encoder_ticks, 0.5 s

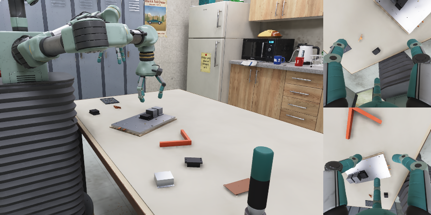R joints 117 68 -114 104 -112 103 29, 454 -406 191, 5 3 -100, -90 44 -3, 80, tips 0 -48 147, 41 24 146, -41 24 147. L joints 114 13 -91 92 -104 115 -48, 453 1 308, 0 0 -100, 0 -100 0, 142, tips 0 82 147, 71 -41 147, -71 -41 147. Torso joints 303. Base. Camera 3 -1293 421, 48 83 -27, 87 -50 1
3377,2821,754,3237,768,3220,2373,80,0,-48,147,41,24,146,-41,24,147,3349,2197,1013,3095,862,3353,1497,142,0,82,147,71,-41,147,-71,-41,147,303,0,0,2048

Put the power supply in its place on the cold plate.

3392,2826,740,3279,752,3261,2379,80,0,-48,147,42,24,146,-42,24,147,3349,2196,1013,3095,862,3352,1498,142,0,82,147,71,-41,147,-71,-41,147,303,0,0,2048
